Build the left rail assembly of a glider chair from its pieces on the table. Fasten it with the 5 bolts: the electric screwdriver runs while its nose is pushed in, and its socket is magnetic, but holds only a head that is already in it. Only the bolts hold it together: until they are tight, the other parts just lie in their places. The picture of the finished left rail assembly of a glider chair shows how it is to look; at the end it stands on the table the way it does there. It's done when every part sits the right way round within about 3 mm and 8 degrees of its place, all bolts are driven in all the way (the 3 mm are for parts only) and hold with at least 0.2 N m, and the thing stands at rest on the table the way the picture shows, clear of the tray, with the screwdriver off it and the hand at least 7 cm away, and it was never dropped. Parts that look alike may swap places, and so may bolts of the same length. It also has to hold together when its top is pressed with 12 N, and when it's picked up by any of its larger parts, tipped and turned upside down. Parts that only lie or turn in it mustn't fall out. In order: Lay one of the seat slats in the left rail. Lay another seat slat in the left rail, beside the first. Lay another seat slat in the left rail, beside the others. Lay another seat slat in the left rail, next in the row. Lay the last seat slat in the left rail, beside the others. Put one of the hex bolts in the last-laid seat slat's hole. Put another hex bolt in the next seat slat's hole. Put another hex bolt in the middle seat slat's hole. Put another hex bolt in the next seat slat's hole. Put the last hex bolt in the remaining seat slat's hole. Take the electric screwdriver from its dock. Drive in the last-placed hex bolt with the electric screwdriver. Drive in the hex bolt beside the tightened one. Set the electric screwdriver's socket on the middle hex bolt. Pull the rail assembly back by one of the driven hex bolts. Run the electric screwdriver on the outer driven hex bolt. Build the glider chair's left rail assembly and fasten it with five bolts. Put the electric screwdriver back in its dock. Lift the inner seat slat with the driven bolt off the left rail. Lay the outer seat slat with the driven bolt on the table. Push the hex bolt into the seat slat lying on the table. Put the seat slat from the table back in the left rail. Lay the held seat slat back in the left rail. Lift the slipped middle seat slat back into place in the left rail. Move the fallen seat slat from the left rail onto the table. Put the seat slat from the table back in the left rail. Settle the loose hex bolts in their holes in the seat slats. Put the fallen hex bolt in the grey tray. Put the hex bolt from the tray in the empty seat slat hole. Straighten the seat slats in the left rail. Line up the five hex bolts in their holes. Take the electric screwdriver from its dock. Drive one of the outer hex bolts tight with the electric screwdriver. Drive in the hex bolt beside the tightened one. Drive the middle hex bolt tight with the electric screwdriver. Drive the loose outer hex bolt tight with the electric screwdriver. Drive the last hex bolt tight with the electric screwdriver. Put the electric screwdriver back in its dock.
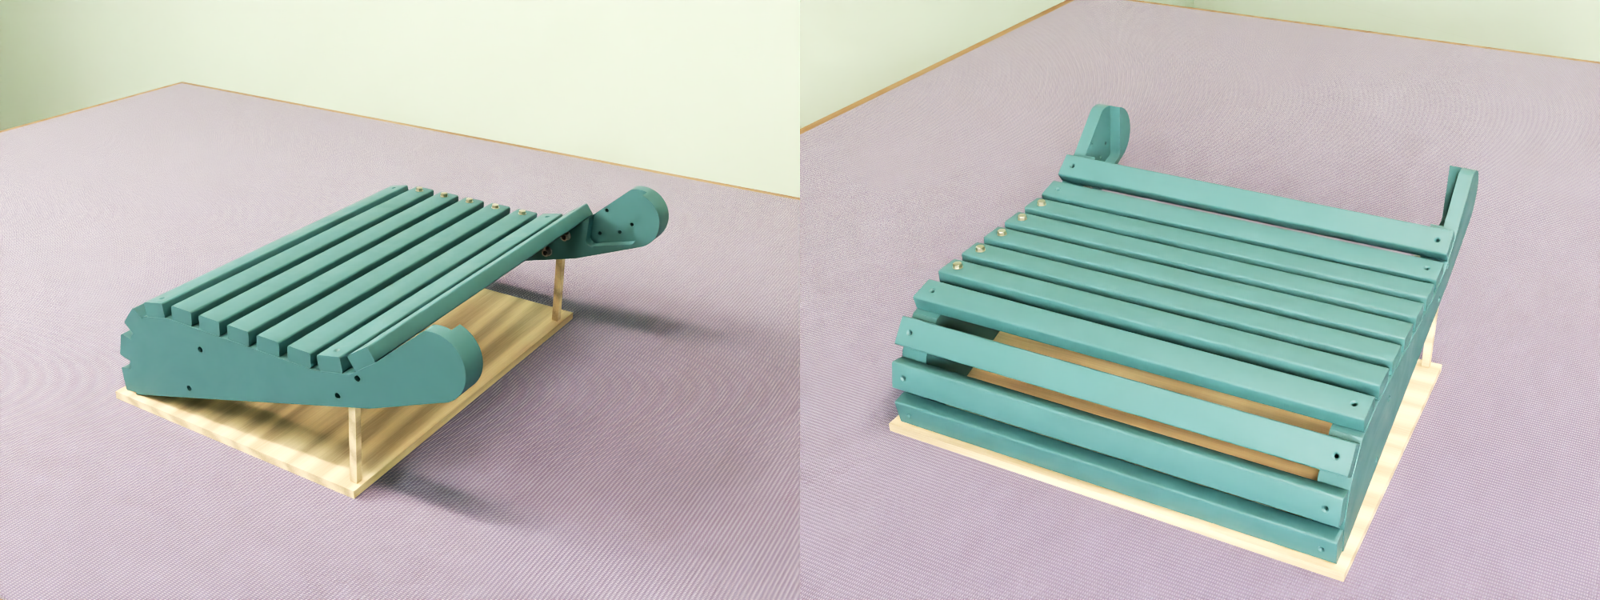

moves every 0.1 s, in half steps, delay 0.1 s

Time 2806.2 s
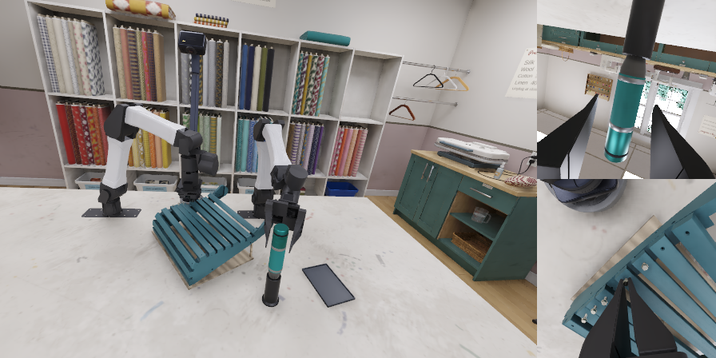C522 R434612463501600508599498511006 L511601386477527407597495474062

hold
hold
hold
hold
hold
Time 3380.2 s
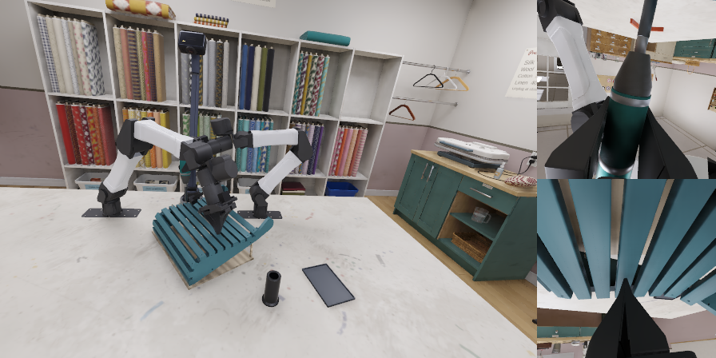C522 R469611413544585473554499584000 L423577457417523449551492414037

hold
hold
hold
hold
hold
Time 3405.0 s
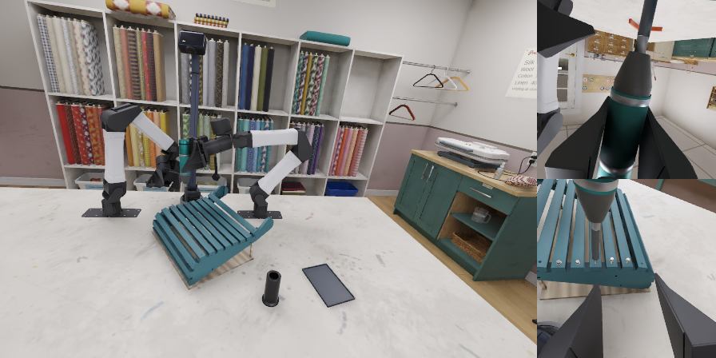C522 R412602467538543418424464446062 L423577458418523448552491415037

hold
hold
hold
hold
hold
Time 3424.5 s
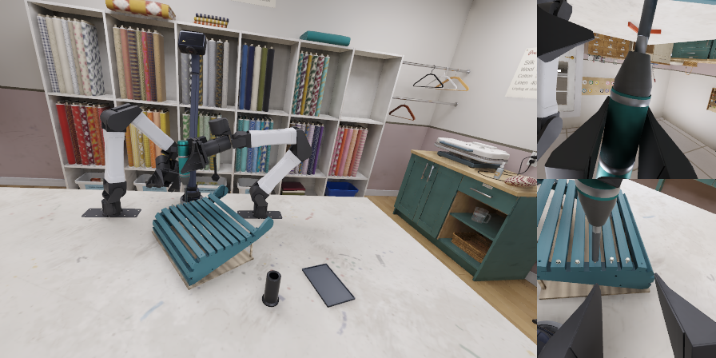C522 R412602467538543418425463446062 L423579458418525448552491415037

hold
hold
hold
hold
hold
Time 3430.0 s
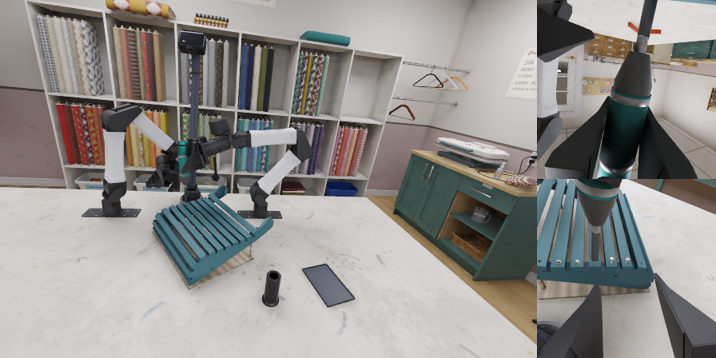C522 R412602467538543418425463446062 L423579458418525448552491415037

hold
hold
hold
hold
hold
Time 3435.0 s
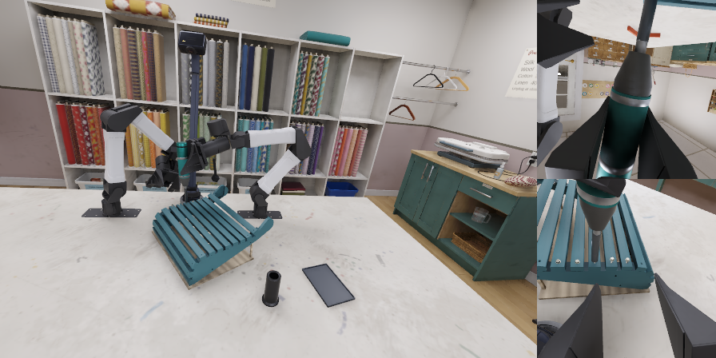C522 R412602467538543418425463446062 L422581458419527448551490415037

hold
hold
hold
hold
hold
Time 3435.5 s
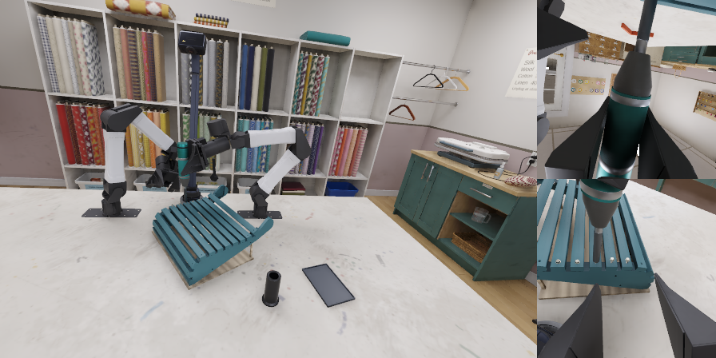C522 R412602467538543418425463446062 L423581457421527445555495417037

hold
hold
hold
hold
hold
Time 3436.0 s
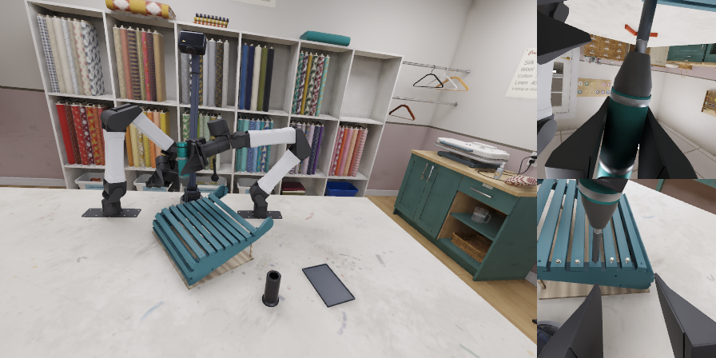C522 R412602467538543418425463446062 L422581457420527447553492415037

hold
hold
hold
hold
hold
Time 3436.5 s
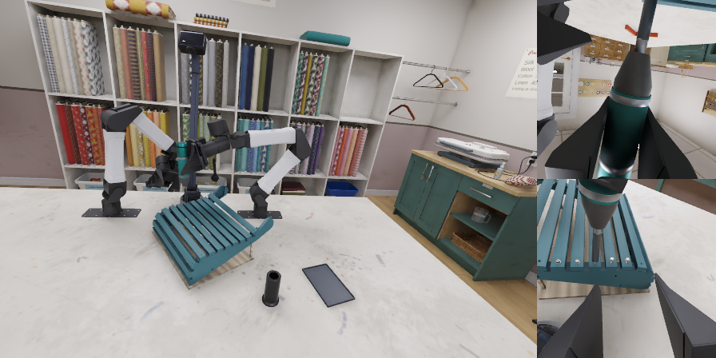C522 R412602467538543418425463446062 L422581458419527447553492415037

hold
hold
hold
hold
hold
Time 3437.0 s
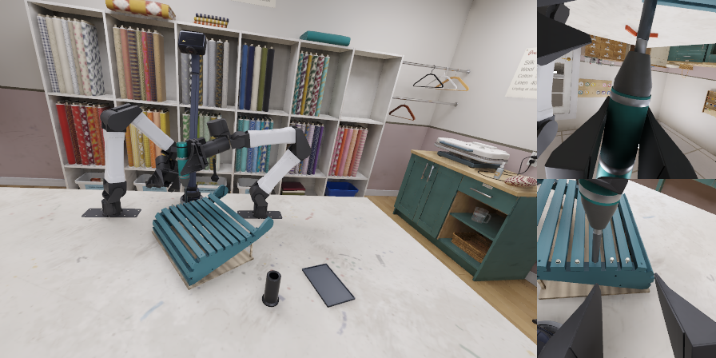C522 R412602467538543418425463446062 L422581458419527448552492415037

hold
hold
hold
hold
hold
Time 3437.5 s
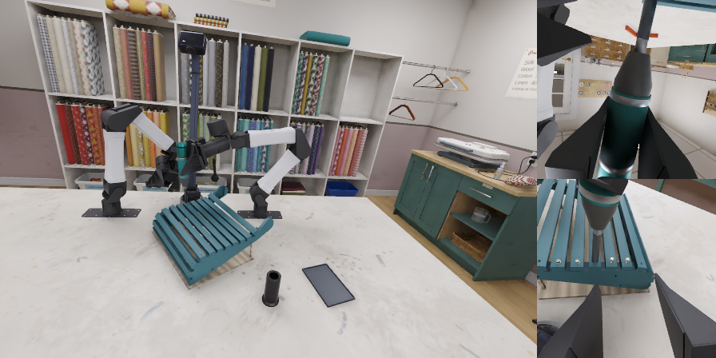C522 R412602467538543418425463446062 L422581458419528448552492415037

hold
hold
hold
hold
hold
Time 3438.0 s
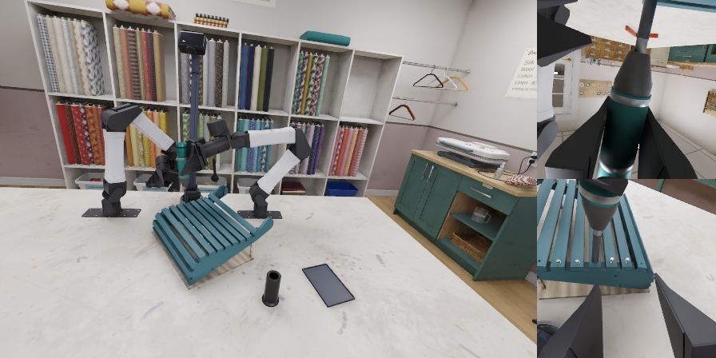C522 R412602467538543418425463446062 L422581458419528448552491415037

hold
hold
hold
hold
hold
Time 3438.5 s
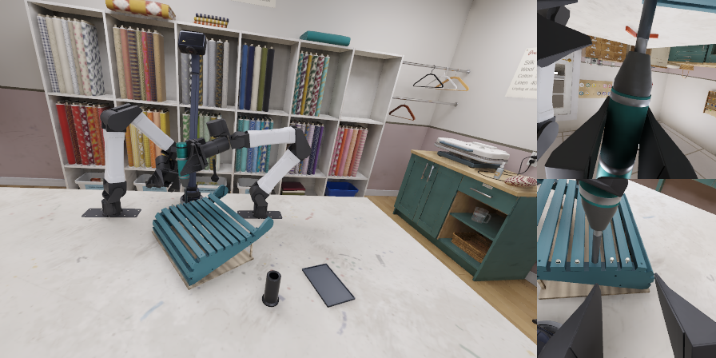C522 R412602467538543418425463446062 L422581458419528448552491415037

hold
hold
hold
hold
hold
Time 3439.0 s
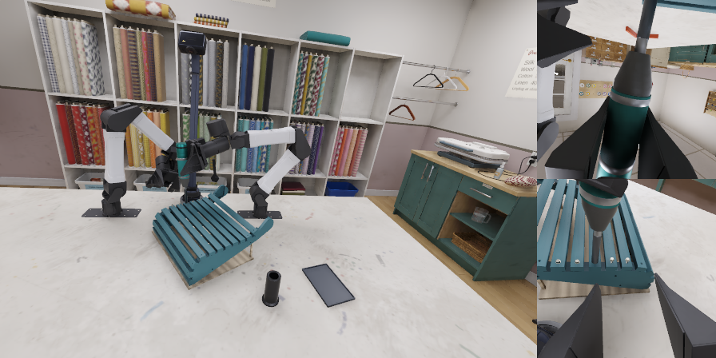C522 R412602467538543418425463446062 L422581458419528448552491415037

hold
hold
L535594510
L536600511511502457500
L539604509
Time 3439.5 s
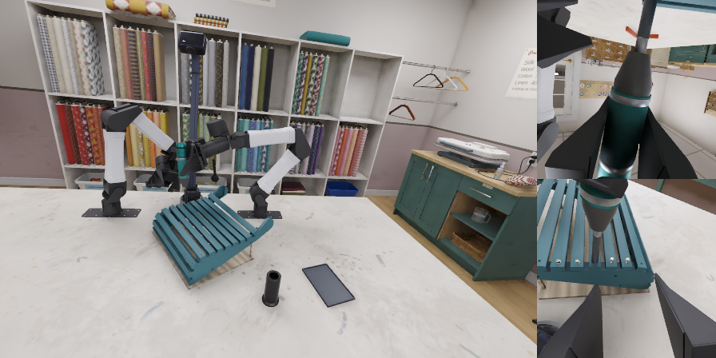C522 R412602467538543418425463446062 L422581458419528448552491415037

L539606509
L538606511511502455500
L538606511
L538608511
hold
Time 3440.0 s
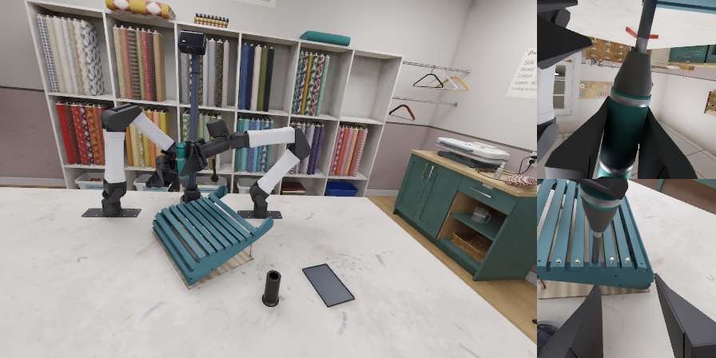C522 R412602467538543418425463446062 L422582457420528448552491415037

hold
L538608513
hold
L538608513511502455500
hold
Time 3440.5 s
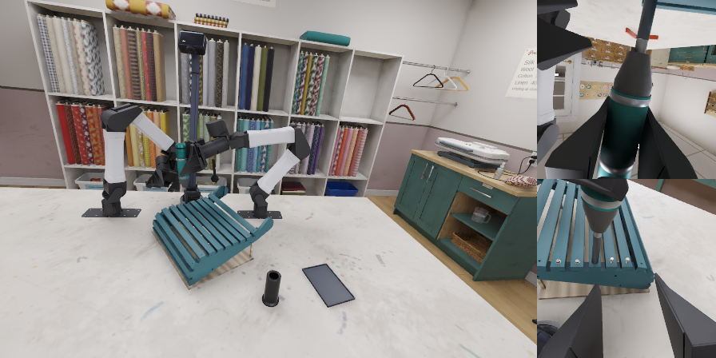C522 R412602467538543418425463446062 L422582457420529448552491415037

hold
L538608513
L538608513
hold
L538610513
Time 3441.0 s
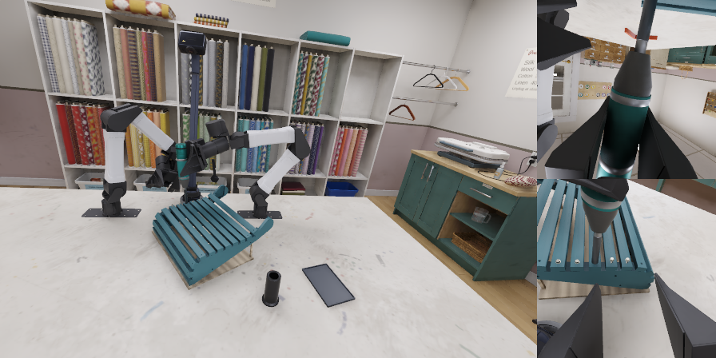C522 R412602467538543418425463446062 L422582457420529448552491415037

hold
L538610513512504453500
hold
L538610511
hold
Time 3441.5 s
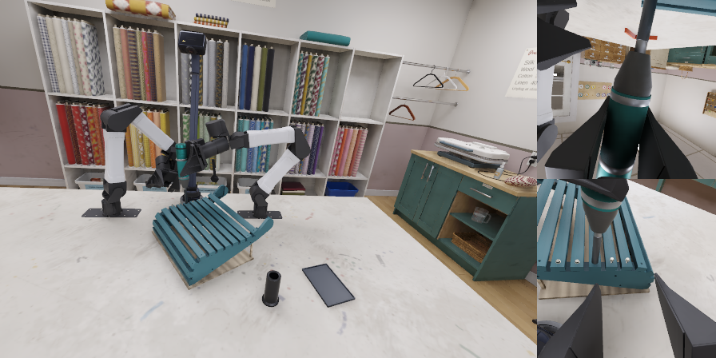C522 R412602467538543418425463446062 L422583457420529448552491415037

hold
hold
L540606514511504455500
hold
hold
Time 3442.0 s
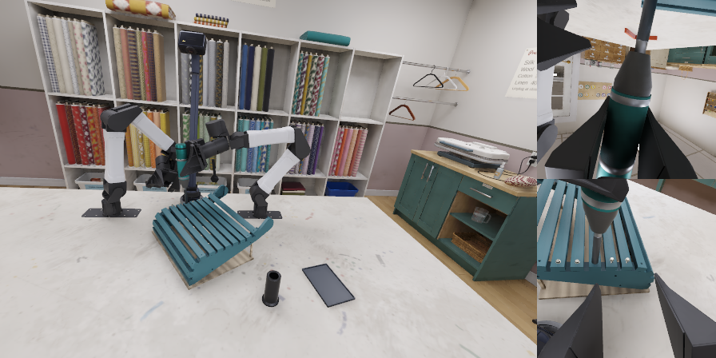C522 R412602467538543418425463446062 L422583457420530447552491415037

hold
hold
hold
hold
hold
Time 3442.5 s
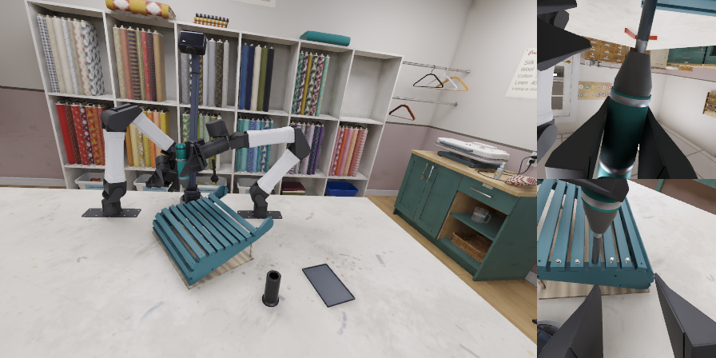C522 R412602467538542418425463446062 L422583457420530447552491415037

hold
hold
hold
hold
hold
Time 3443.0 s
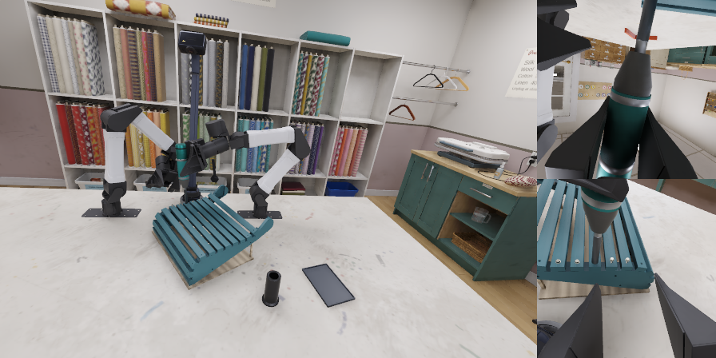C522 R412602467538542418425463446062 L422583457420530447552491415037

hold
hold
hold
hold
hold
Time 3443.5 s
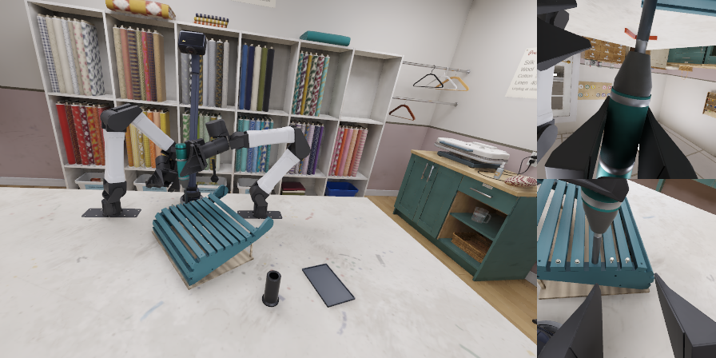C522 R412602467538542418425463446062 L422583457420530447552491415037

hold
hold
hold
hold
hold
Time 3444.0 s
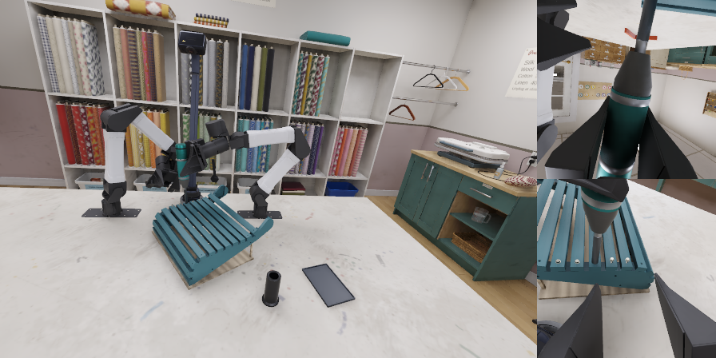C522 R412602467538542418425463446062 L422583457420530447552491415037

hold
hold
hold
hold
hold
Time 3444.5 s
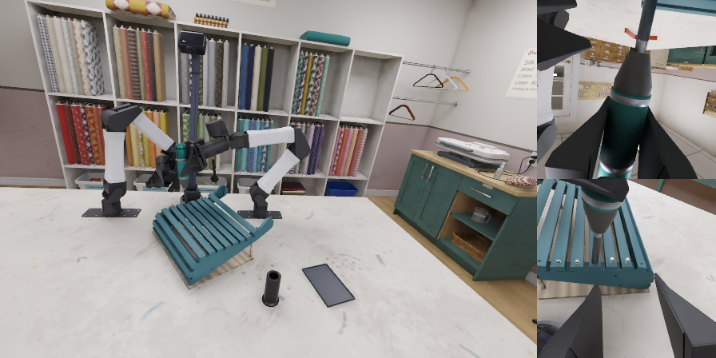C522 R412602467538542418425463446062 L422583457420530447552491415037

hold
hold
hold
hold
hold
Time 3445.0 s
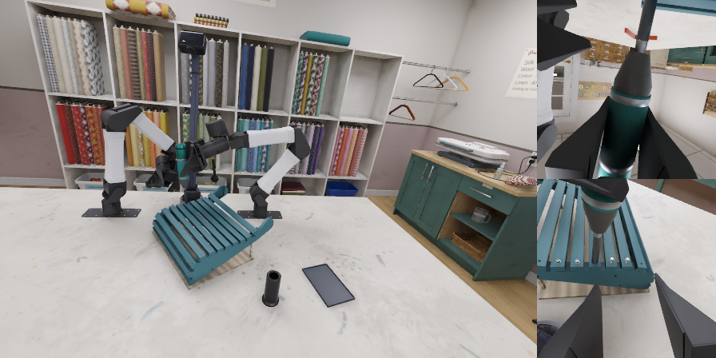C522 R412602467538542418425463446062 L422583457420530447552491415037

hold
hold
hold
hold
hold
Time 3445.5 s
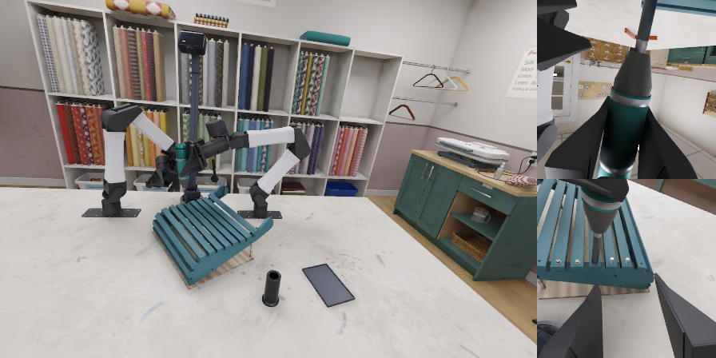C522 R412602467538542418425463446062 L422583457420530447552491415037

hold
hold
hold
hold
hold
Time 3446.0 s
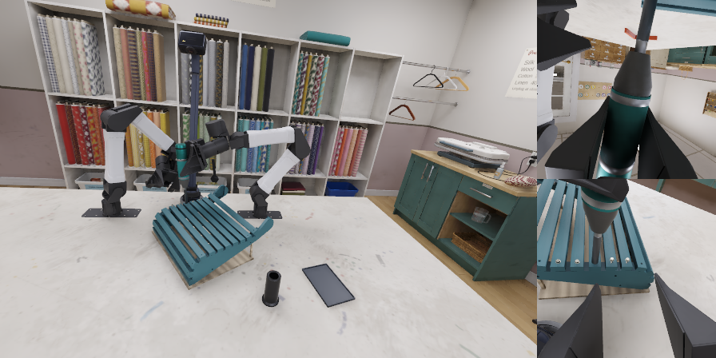C522 R412602467538542418425463446062 L422583457420530447552491415037

hold
hold
hold
hold
hold
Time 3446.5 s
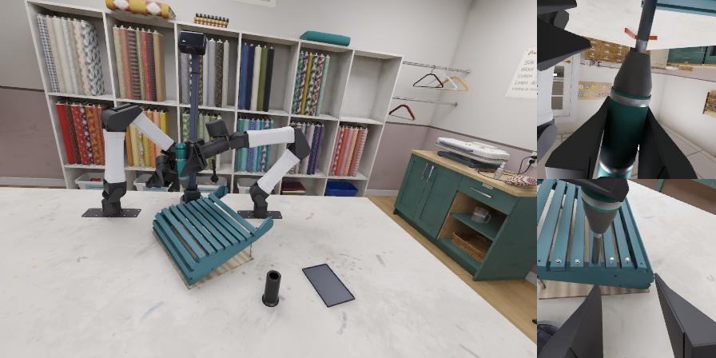C522 R412602467538542418425463446062 L422583457420530447552491415037

hold
hold
hold
hold
L538606513
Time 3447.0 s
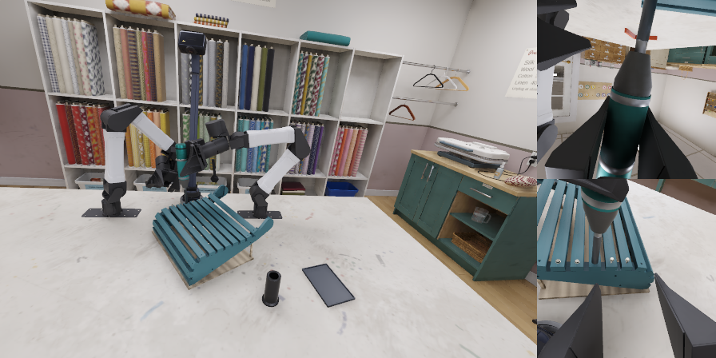C522 R412602467538542418425463446062 L422583457420530447552491415037

L530586513506504464500
L520560510504504474500
L510530509500504485500
L500500506496504499500
L493466504495506511500
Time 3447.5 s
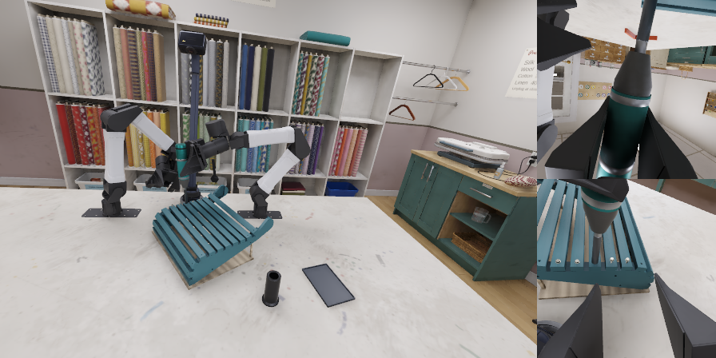C522 R412602467538542418425463446062 L422582457420529448552491415037

L486434504491506524500
L480412505490506533500
L478394504489506538500
L478392504488506540500
L478392504
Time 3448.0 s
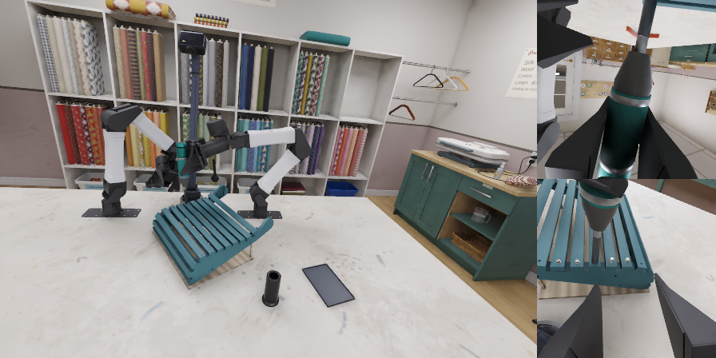C522 R412602467538542418425463446062 L422580457419527448552491415037

L481400501491502537500
L482408499492500535500
L484410497492500533500
hold
hold
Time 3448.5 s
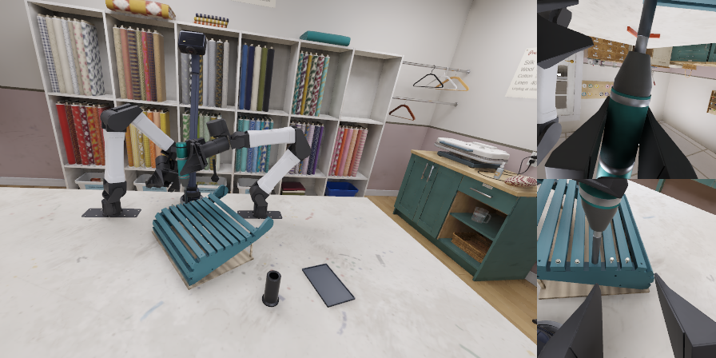C522 R412602467538542418425463446062 L422580458419527448551490415037

hold
hold
hold
hold
hold
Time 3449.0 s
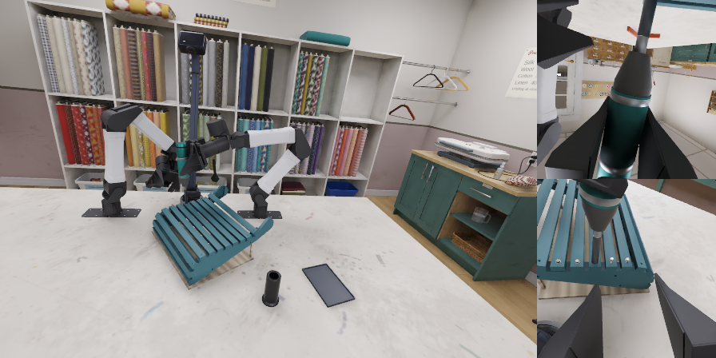C522 R412602467538542418425463446062 L422580458419527448551490415037

hold
hold
hold
hold
hold
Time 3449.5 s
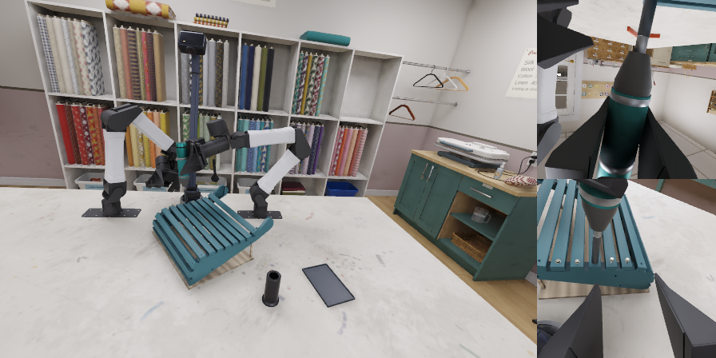C522 R412602467538542418425463446062 L422580458419527448551490415037

hold
hold
hold
hold
hold
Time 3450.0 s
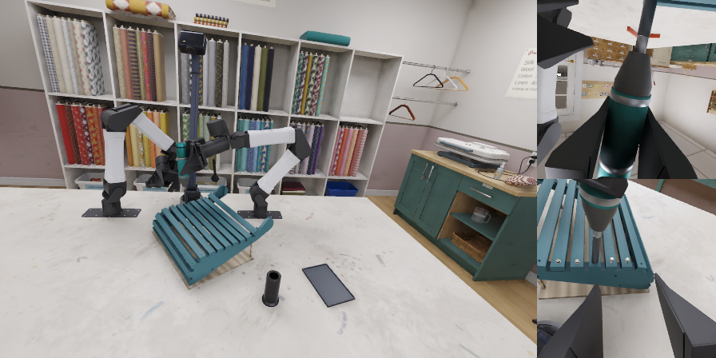C522 R412602467538542418425463446062 L422580458419527448551490415037

hold
hold
hold
hold
hold
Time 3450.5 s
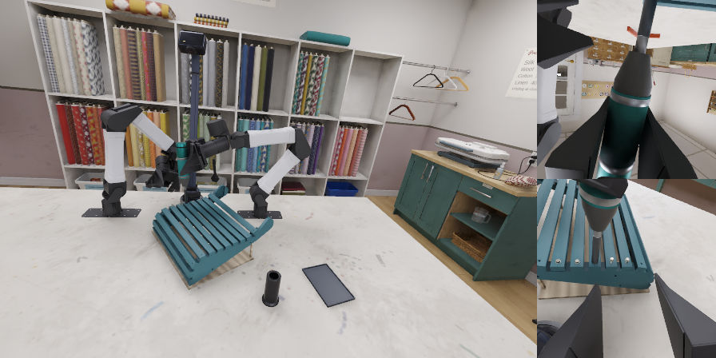C522 R412602467538542418425463446062 L422580458419527448551490415037

hold
hold
hold
hold
hold
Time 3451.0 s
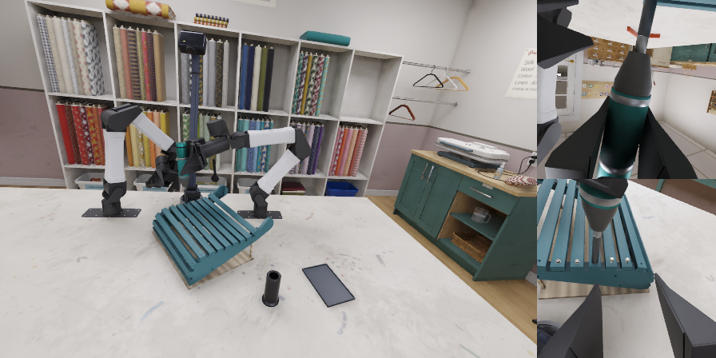C522 R412602467538542418425463446062 L422580458419527448551490415037

hold
hold
hold
hold
hold
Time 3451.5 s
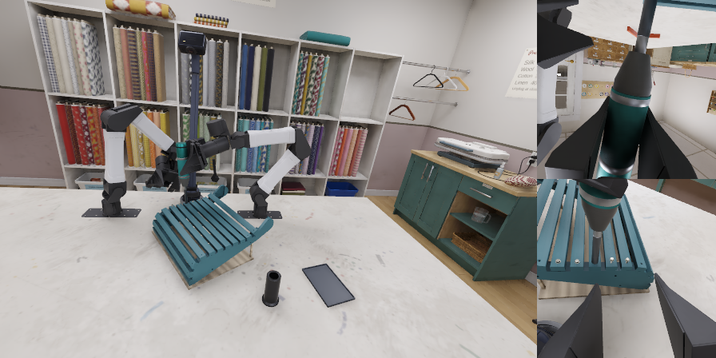C522 R412602467538542418425463446062 L422580458419527448551490415037

hold
hold
hold
hold
hold
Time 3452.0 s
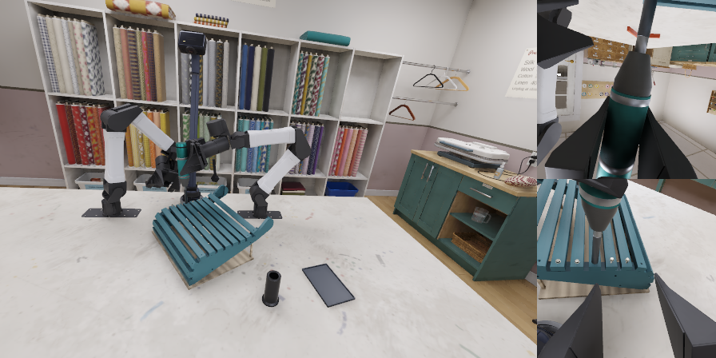C522 R412602467538542418425463446062 L422580458419527448551490415037

L485402495492500535500
L484390491491498537500
L484378491490498541500
L482364491491498545500
L482354491
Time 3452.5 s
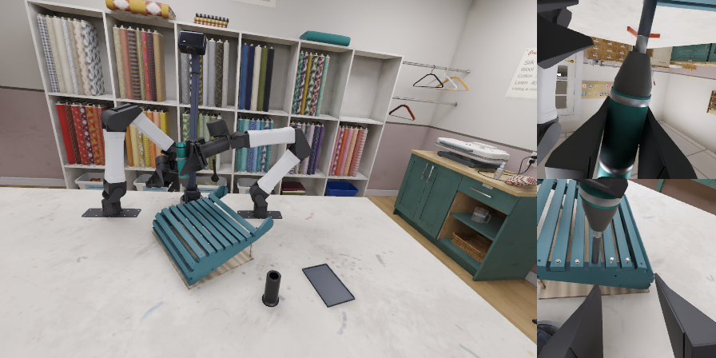C522 R412602467538542418425462446062 L422580457419527448552490415037

L479346492490498547500
L481346492489498545500
L481350492490500541500
L484366491493500538500
L485382487495498538500
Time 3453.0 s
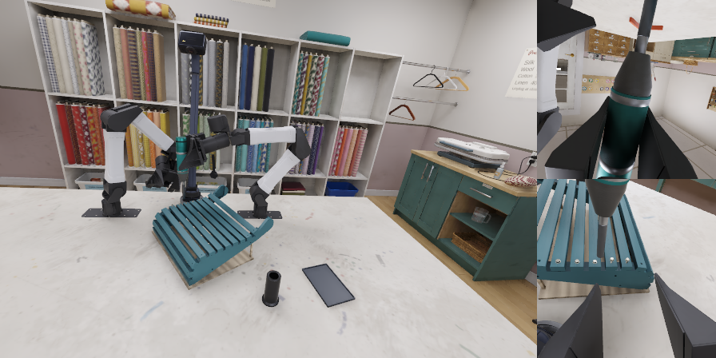C522 R412602467538542418425462446062 L421574457418522447552492415037

L489404480497498539500
L491428472498498541500
L493436469498498543500
L492436471497500545500
L489436480495500544500
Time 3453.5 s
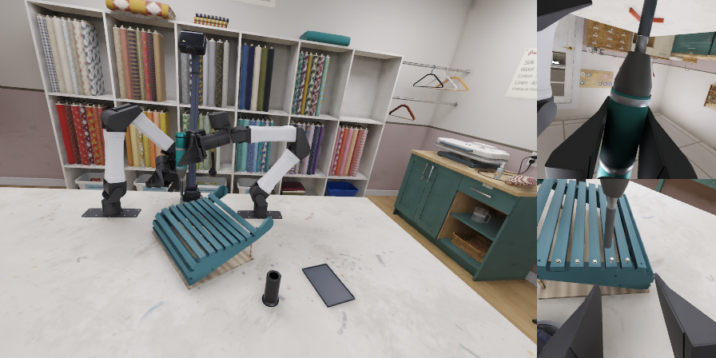C522 R412602467538542418425462446062 L421571454418520446554495416037

L488424490
L485410495492502541500
L484404497491502539500
L484406497
L487410496490500533500
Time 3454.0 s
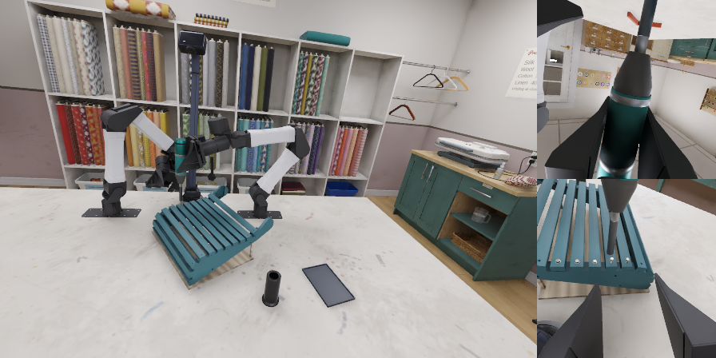C522 R412602467538542418425462446062 L421575452418520447554498416037

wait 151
L483400493489500536500
L479384487486500540500
L470376483484500541500
L461374476
L455374470
L451370467
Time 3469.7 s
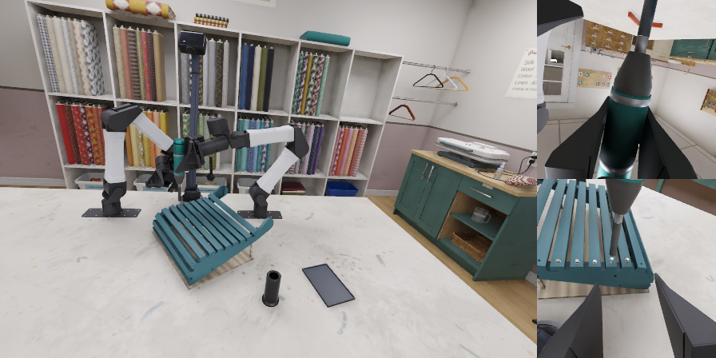C522 R412602467538542418425462446062 L420575451418521447554497416037

L453368469
L458370473481502542500
L464372479
hold
L478386489483500537500
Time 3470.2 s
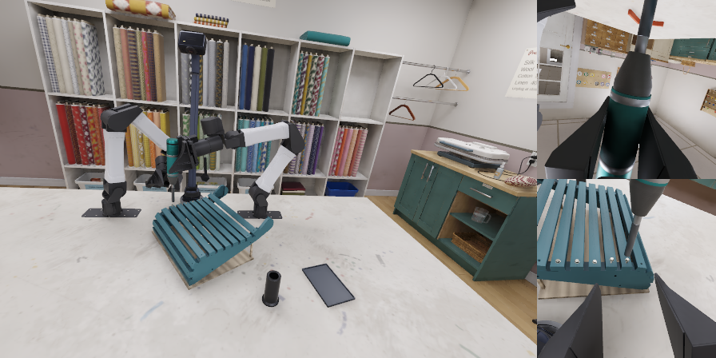C522 R412602467538542418425462446062 L415575448418520447554498416037

L485404494486500533500
L487412494489500530500
L487414494
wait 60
R495502494506504495500
R489508488515510492500
R483514480527516485500
R476520476538522478500
R472526473548526472500
R472532473553528470500
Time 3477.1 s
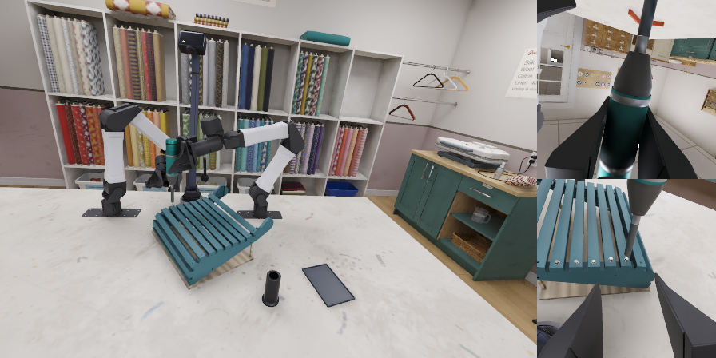C522 R411602465537545419422467446062 L415575448418520447554498416037

R475536480557528469500
R478540483557526469500
R481540488560526468500
R483542493560524468500
R487542496560524468500
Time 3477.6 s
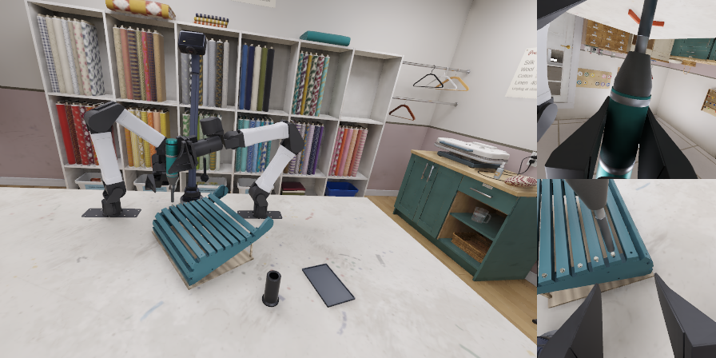C522 R407605461535559427413493452062 L415575448418520447554498416037

R489542501560522468500
R494540505560522468500
R498538508562522466500
R501534511562520466500
R504532514560520468500
